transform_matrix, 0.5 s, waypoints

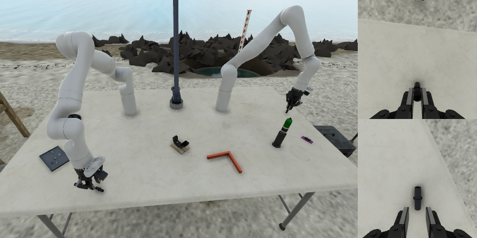R 636 -409 51, 1 1 -100, 88 -47 0, 26. L 147 791 64, 0 0 -100, 99 11 0, 11. Camera 1085 -98 741, -78 9 -62, 9 100 2
right matrix: 0.474 0.880 0.007 0.636 0.880 -0.474 0.012 -0.409 0.014 0.000 -1.000 0.051; gripper: 0.026
left matrix: -0.115 0.993 0.001 0.147 0.993 0.115 -0.003 0.791 -0.003 0.001 -1.000 0.064; gripper: 0.011

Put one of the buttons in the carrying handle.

right matrix: 0.474 0.881 0.007 0.636 0.880 -0.474 0.012 -0.409 0.014 0.000 -1.000 0.051
left matrix: -0.152 0.988 0.002 0.163 0.988 0.152 -0.002 0.743 -0.002 0.002 -1.000 0.100; gripper: 0.000
